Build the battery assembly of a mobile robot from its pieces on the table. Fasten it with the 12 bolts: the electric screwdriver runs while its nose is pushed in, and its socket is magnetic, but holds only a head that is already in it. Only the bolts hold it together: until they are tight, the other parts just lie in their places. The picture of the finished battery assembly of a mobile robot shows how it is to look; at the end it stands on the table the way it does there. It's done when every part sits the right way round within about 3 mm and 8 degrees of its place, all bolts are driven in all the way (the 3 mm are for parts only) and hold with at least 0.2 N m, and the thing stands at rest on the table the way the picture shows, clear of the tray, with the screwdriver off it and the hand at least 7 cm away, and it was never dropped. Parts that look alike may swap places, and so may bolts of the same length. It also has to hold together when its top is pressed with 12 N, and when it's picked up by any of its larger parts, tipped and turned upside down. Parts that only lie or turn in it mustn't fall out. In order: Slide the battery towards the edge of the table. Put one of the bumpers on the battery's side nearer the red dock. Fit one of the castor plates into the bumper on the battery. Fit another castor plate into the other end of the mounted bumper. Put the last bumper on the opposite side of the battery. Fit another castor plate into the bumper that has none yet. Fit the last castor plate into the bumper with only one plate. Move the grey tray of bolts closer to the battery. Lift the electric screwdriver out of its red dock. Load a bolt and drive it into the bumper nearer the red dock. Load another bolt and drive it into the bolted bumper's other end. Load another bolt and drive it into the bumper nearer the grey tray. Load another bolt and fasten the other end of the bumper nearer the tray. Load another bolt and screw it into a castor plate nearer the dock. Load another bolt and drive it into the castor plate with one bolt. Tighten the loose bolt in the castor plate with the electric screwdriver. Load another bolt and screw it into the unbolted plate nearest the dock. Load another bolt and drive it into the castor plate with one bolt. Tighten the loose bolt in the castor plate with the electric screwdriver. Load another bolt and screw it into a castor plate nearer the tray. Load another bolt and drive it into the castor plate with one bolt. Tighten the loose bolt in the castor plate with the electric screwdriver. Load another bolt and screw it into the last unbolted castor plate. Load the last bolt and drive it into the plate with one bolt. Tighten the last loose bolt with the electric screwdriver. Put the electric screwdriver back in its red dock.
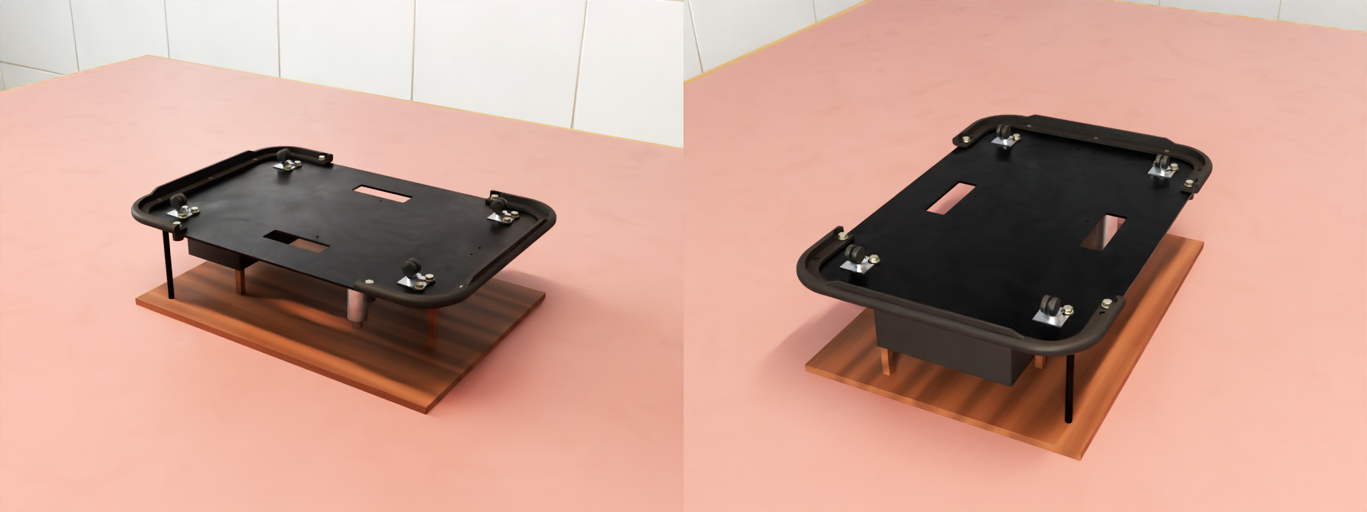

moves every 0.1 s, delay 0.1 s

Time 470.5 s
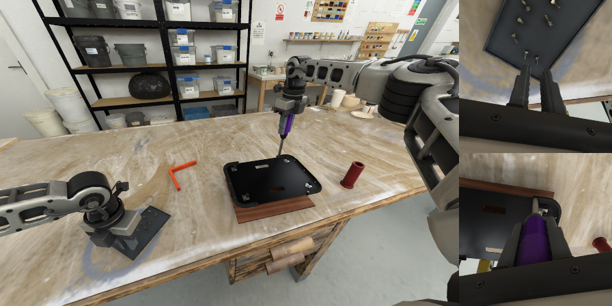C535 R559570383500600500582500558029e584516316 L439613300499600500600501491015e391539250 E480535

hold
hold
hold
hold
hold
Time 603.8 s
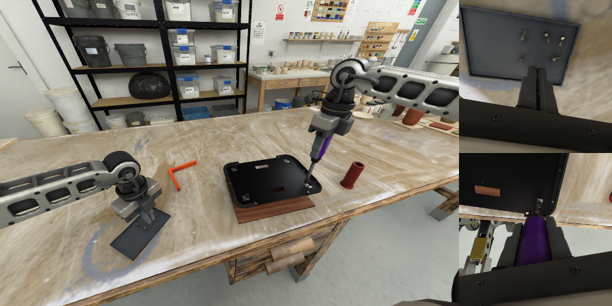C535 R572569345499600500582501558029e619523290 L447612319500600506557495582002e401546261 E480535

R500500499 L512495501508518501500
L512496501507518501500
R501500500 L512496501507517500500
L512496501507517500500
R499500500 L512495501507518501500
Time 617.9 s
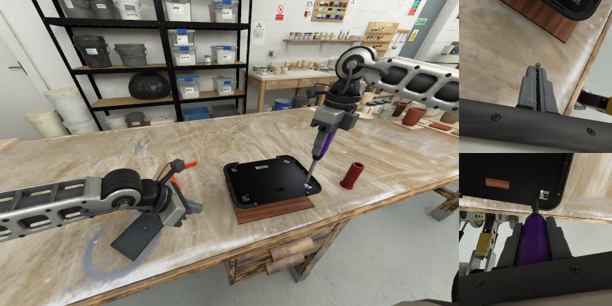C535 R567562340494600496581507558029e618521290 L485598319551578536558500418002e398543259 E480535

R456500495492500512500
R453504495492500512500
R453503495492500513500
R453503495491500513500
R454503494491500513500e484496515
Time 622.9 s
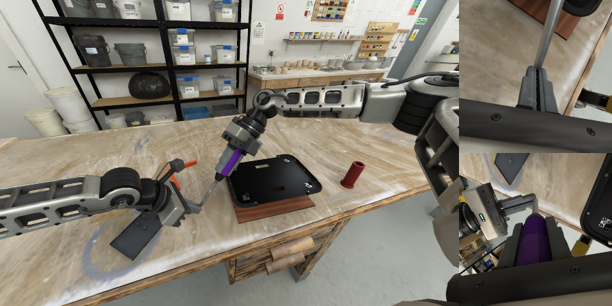C535 R502574331446575462561566543029e592521314 L485598319550579536558500418002e398541259 E480535

R502497500
hold
hold
hold
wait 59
L501499501501500500515
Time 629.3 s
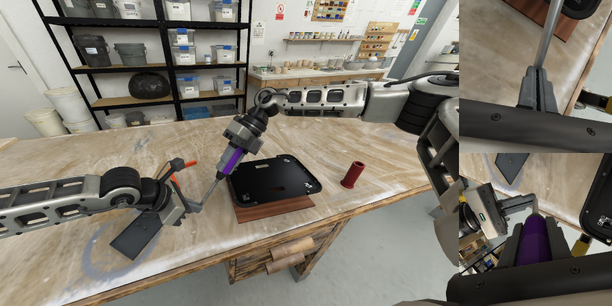C535 R502573331446575462562566543029e592521313 L485598319551578536558500418003e398541259 E480535

L501499501501500500513
hold
L499501499
R502496502
R508489506
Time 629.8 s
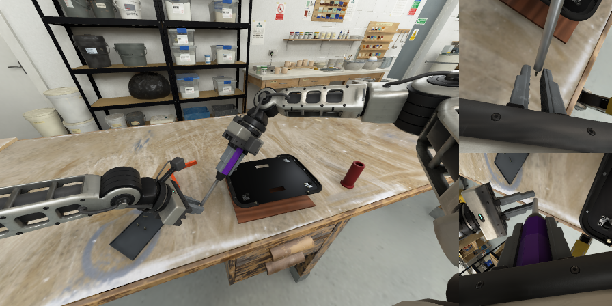C535 R503573331446575462562566543029e592521313 L485597319551578537558501418015e398541259 E480535

R516483512501500499500 L496499497500501500500
R524482518504500496500e506488495 L486494491
R530484522506500492500 L478493489500504502500
R533485524507500490500 L478500492500510506500
R535487525507500490500 L480508497500515509500
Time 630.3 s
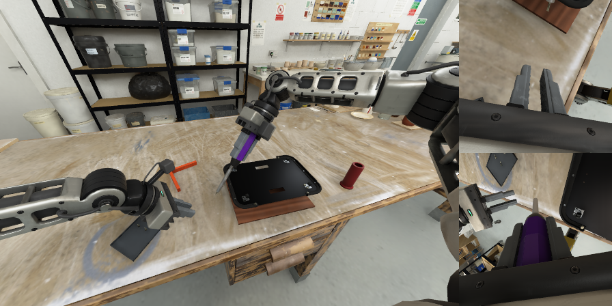C535 R518565342456584469569554549029e595517311 L477597315550581531549504413015e394539254 E480535

R535488526507500490500 L481509500500516510500
R535489525507500489500 L481509500500516510500
R536491525507500489500 L481509500500517510500
R538494526508500489500e499491497 L481510500500517510500
R539497527508500489500 L481509500500516510500
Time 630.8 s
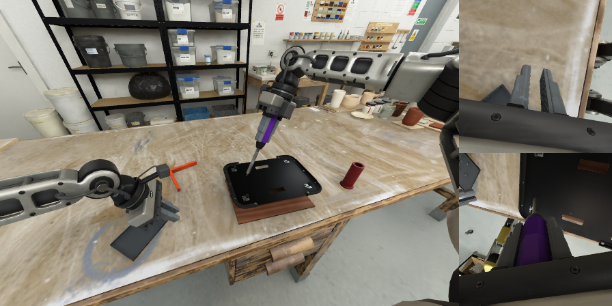C535 R536561355472594480577534554029e596512309 L467602315542589518521510403015e394538255 E480535

R538500527508500489500 L481509500500516510500
R537503526507500489500 L481508501500517510500
R537504526507499489500 L481509501500517510500
R537504526508499490500 L481509501500516510500
R534504524507500491500 L480508501501516510500
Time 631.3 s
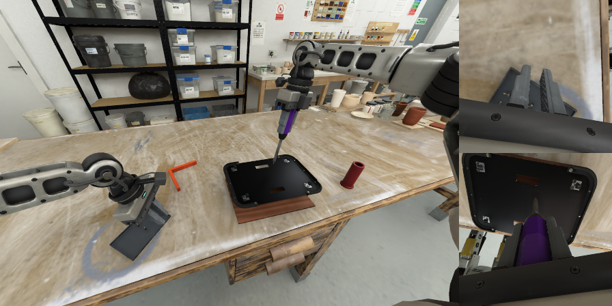C535 R558562370492600495581509558029e595511309 L456607316527596506485511402015e396538257 E480535

R528504520505500492500 L480508501501516510500
R519502514504500494500 L480508501500516510500
R509500507e499497500 L480508501500516510500
L481508501500516510500
L480509502500516510500
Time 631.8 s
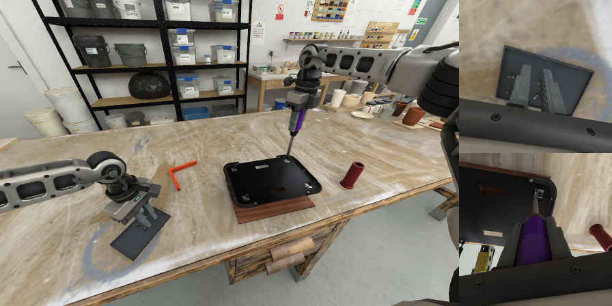C535 R565563376499600500582501558029e594512310 L445612316510599501454505411015e398537260 E480535

L481508502500515509500
L484506502501513508500
L489504501501509506500
hold
hold
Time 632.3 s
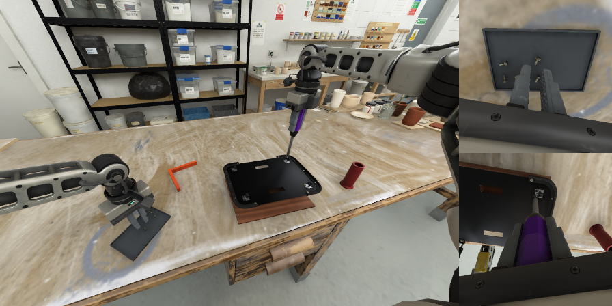C535 R565563375499600500582501558029e594512310 L439614317500600501439500420015e399536261 E480535

L500500500500500500500
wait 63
R500500500 L500500500500500500495
R501503500 L500506500500499500500
R501508500 L501514500500497500500
R500510500 L501515500
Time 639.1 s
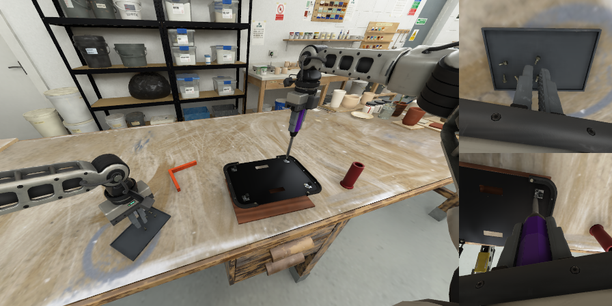C535 R565564376499600500582501558029e594512310 L439616317500600501440500420010e400538261 E480535

R500509500 L501511499
R500505500 L500506500
R500503500 L500503500500500500491
hold
R500501500
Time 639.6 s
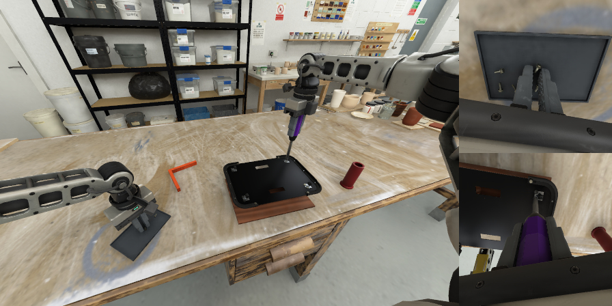C535 R565568376499600500581501558029e595514310 L439620317500600500442500419010e400540262 E480535

R500502500
R500502500
hold
hold
hold
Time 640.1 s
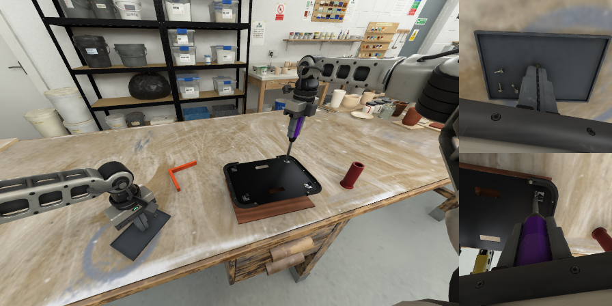C535 R565569376499600500582501558029e595514310 L439620317500600500442500419002e400540262 E480535

hold
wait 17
L500499500
L501488500500499499500
R499499499 L504477500500497498500
R499499499 L512479499500491495500e498489498
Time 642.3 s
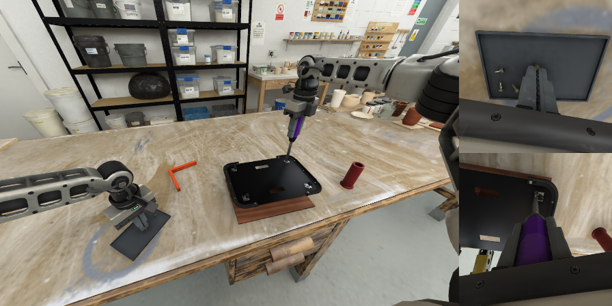C535 R565569376499600500582501558029e595514310 L439617317501600501443501418002e400537261 E480535

R500500500e499499500 L519487500500486492500
R500501500 L522492500500485490500e499500499
L522493500500484490500
R500498499 L522491501500484490500
R501501499 L522495499499484490500
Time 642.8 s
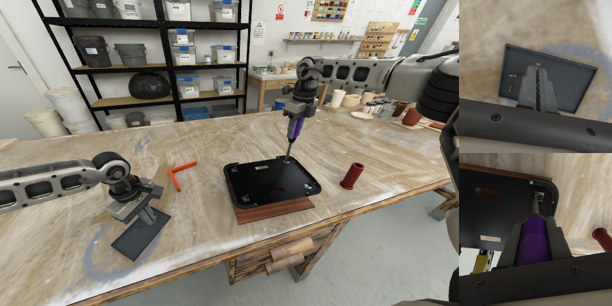C535 R565571375499600500582501558029e595514310 L450611317516599503467508406002e399538260 E480535

R500500501 L522494500500484490500
R499499500 L523493500501484490500
R499499499 L522493501500484490500
L522492502500484490500
R501500500 L522493501500485490500
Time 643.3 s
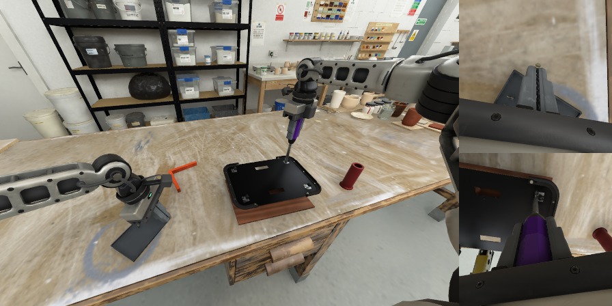C535 R565571375499600500582501558029e595514310 L463607318534593511502511401002e398540259 E480535

R501500501 L522493501500485490500
R500501500 L522493501500484490500
L521493501500484490500
R500503500 L521492501500484490500e499499500
R500504500 L521492501500484490500
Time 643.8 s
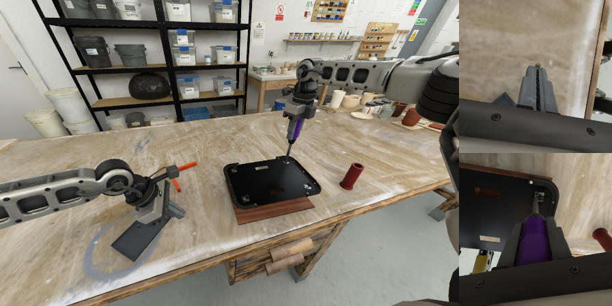C535 R565571375499600500582501558029e595515310 L474603318545587522530508405002e398541258 E480535

R500505500 L521492502500484490500
L520492502500485491500
R500505500 L517495501500488492500
R501505500500500500500 L513496502500491494500
L506498502500495497500
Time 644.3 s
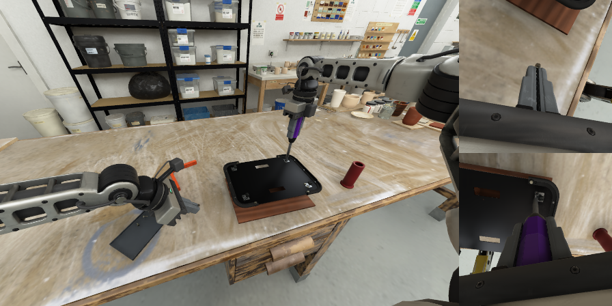C535 R565570376499600500581501558029e595514310 L484598319551579535555501416002e398541260 E480535

L502499500500498499500
L500500500
hold
hold
hold
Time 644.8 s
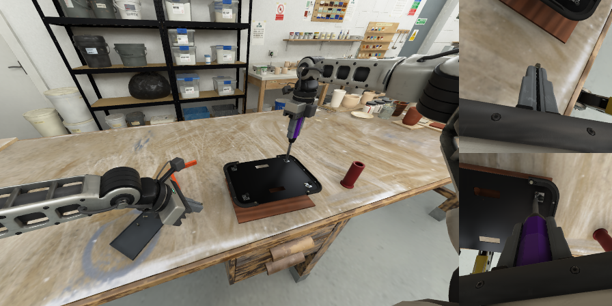C535 R565570376499600500581501558029e595514310 L485597319551578536557500418002e399541259 E480535

hold
hold
hold
hold
hold
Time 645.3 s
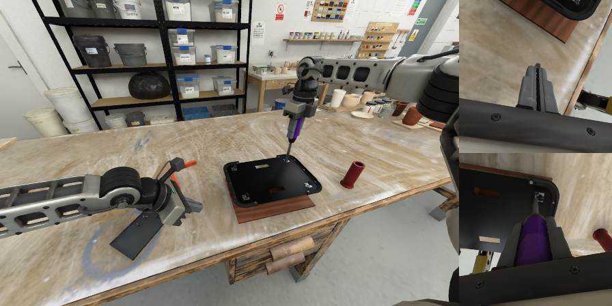C535 R565570376499600500581501558029e595514310 L485597319551578536557500418002e398541259 E480535

R500503500
R500499500
R500496500
R501495500
R500493500
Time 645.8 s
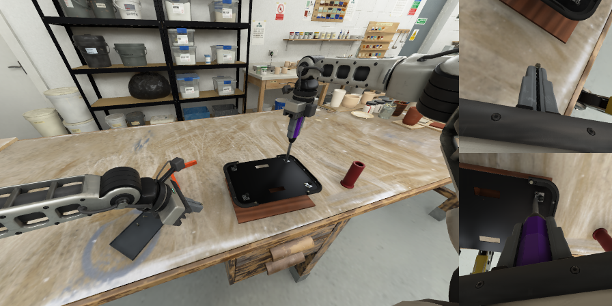C535 R565570375499600500581501558029e595513309 L485597319551578536557500418002e398541259 E480535

R500491500
R500490500
R501486499
R501485498
R500490498
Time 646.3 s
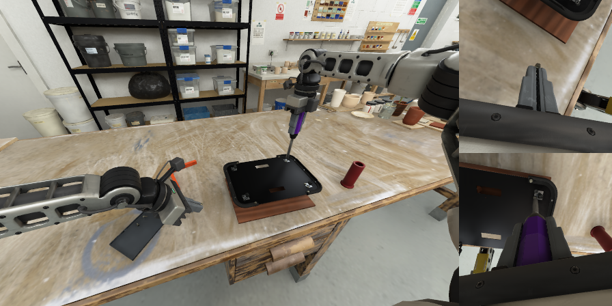C535 R565564375499600500582501558029e595511309 L485597319551578536557500418002e398541259 E480535

hold
hold
hold
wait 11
R498498498500500501500
R489495492498500503500
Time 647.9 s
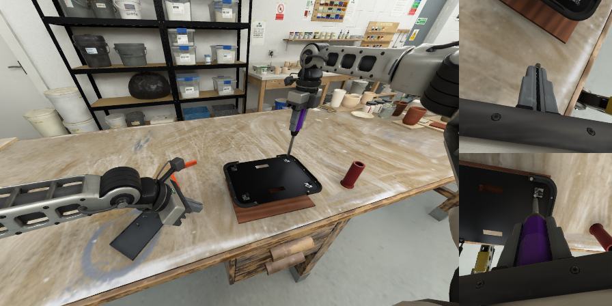C535 R565562374499600500581501558029e595511309 L485597319551578536557500418002e398541259 E480535

R478493484495500506500
R468497476493500509500e503498498
R462502471492500512500
R459503470491500513500
R459503470491500513500
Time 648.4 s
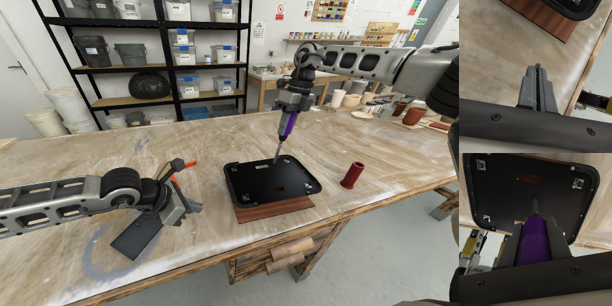C535 R548562362481597487579523557029e597512308 L485598319551578536557500418002e398541259 E480535

R459502470491500513500
R459502470491500513500e501504501
R458502470491500512500
R458502470491500512500
R459503470491500513500
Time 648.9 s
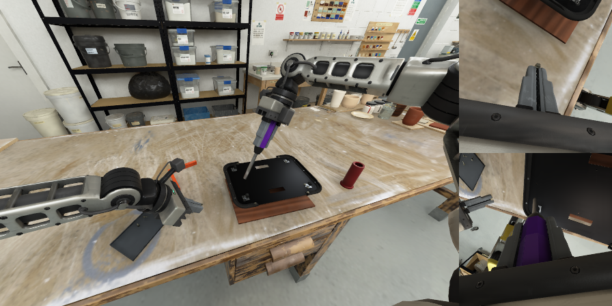C535 R523564344458586470570551550029e597515309 L485598319551578536557500418002e399541259 E480535

R460503471492500513500
R464505473493500511500
R469509477494501508500e495505504
R477513483496500505500
R485513489499500502500
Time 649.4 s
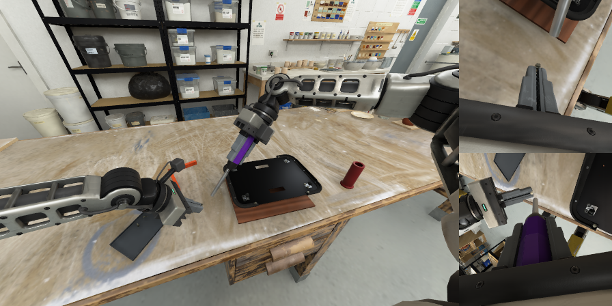C535 R508568332447575462562566544029e595519311 L485598319551578536557500418002e399541259 E480535

R493508495
hold
hold
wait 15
R497501502
R494503504
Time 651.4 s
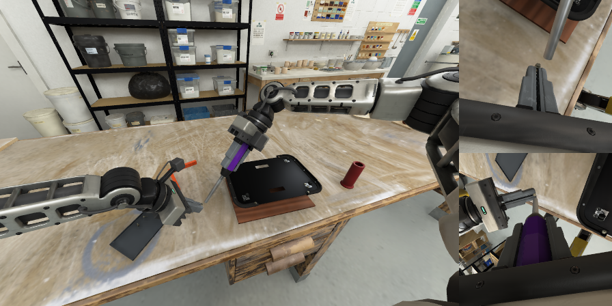C535 R506570331446575462561566544029e594520312 L485598319551578536557500418002e398541259 E480535

R494503503
R496503500 L500499500
R498503498
R498504498
R497504498
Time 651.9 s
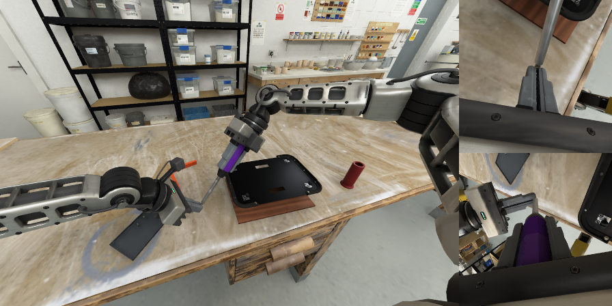C535 R503572331446575462561566544029e592520313 L485597319551578536557500418002e398541259 E480535

R496504498
R496505497
R496505496
R497505496
hold
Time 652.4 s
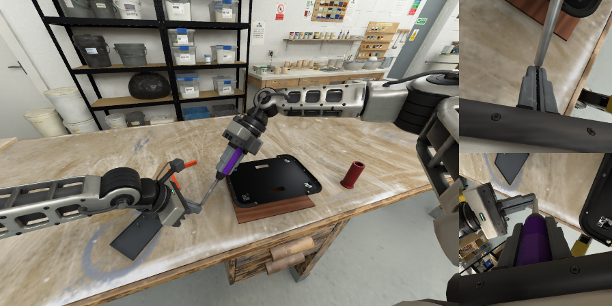C535 R502574331446575462561566544029e592521313 L485598319550579536558500418002e398541259 E480535

R498503498
R497503498
hold
R499503499
R501501500
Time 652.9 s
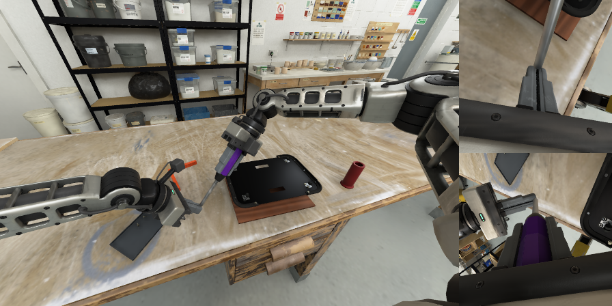C535 R502574330446575462561566544029e592521314 L485598319550579536558500418002e398541259 E480535

R502498501
R502497500
hold
hold
hold
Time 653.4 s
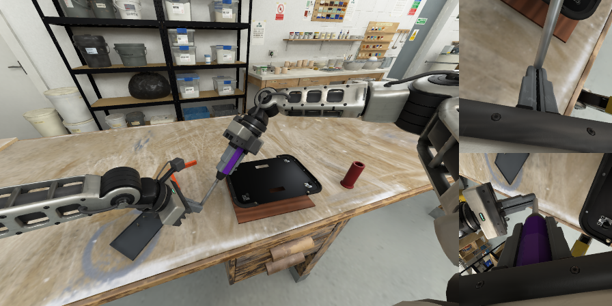C535 R503573331446575462561566544029e592521313 L485598319551578536557500418002e398541259 E480535

hold
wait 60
L500500500500500500514
hold
hold
hold
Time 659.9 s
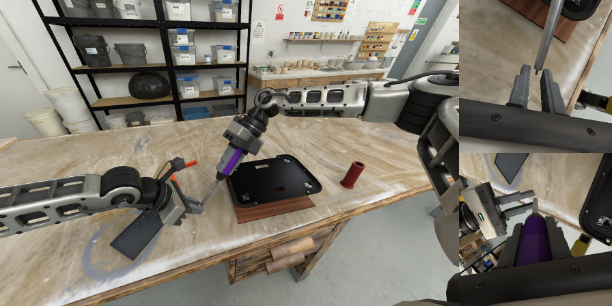C535 R502574331446575462562566544029e592521313 L485597319551578536557500418016e399541259 E480535

R501497502
R506491505
R513484510 L499499499
R522482517503500496500 L490496493500499500500
R529484522505500493500 L481493489499497500500
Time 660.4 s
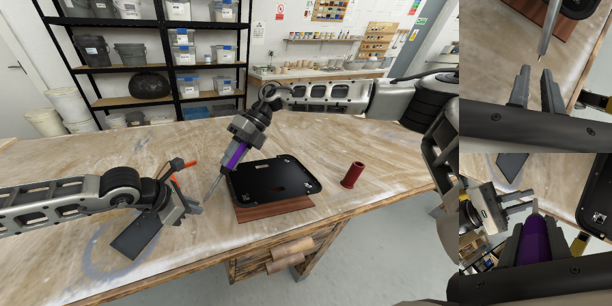C535 R508568335448577464563564545029e594519312 L483597318551578536558500418016e397540258 E480535

R532486524506500491500 L480496494498491501500
R534487526507500490500e501486496 L484502501496486502500
R535488528508500489500 L487505504494483503500
R535488528508500489500 L487506505494483503500
R536491528507500489500 L487506505495483502500
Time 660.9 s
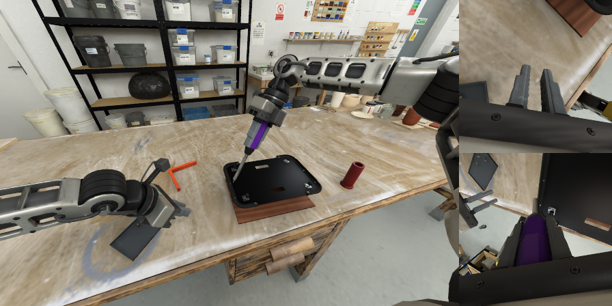C535 R526562349463590475573544552029e595514310 L474598318538583541576497435016e395540255 E480535

R536494528507500489500 L487506505495482502500
R536497528508500489500 L488505505495482503500
R536500529508500490500 L488505505494483503500e506497508
R536502529507500490500e495495501 L487506505494483503500
R537504529507500489500 L487506504495483503500
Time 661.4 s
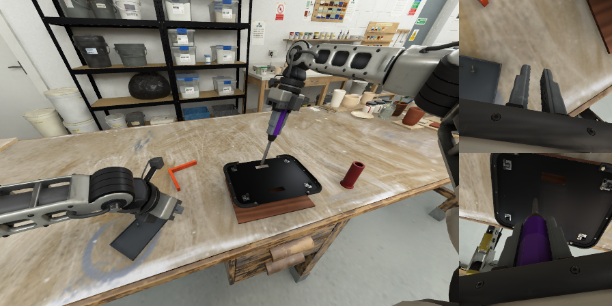C535 R546561365482597487580522556029e593511310 L468601320520588542593496464016e397539258 E480535

R536504528508499489500 L487505504495482503500
R535505526507500490500 L487505504495482502500
R529503523506500492500 L487505504495483502500
R522501517505500493500 L488506504494483502500
R512500509 L488506504494483501500
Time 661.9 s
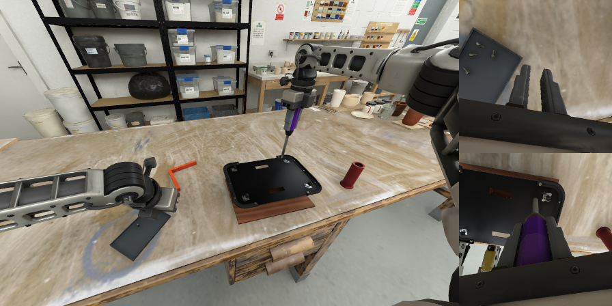C535 R564563378499600500582501558029e590512312 L460604323502593536600498501016e401540262 E480535

L488506503495483500500
L489505503495483499500
L489505503495482499500
L489505503495482498500
L490505503495483497500e503500503
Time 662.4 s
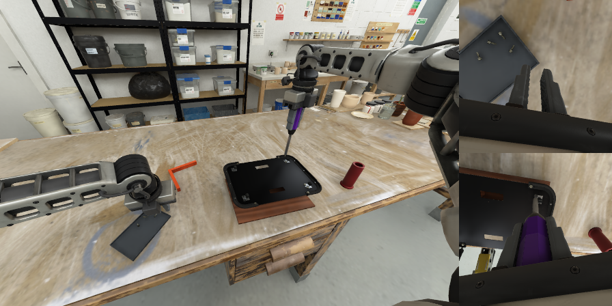C535 R564563379499600500582501558029e590512312 L454607324494596527595497531016e403542264 E480535

R500499500 L490505503495483497500
L489505503495483497500
L489505503495483496500
L490505503496483496500
L491505503496483497500
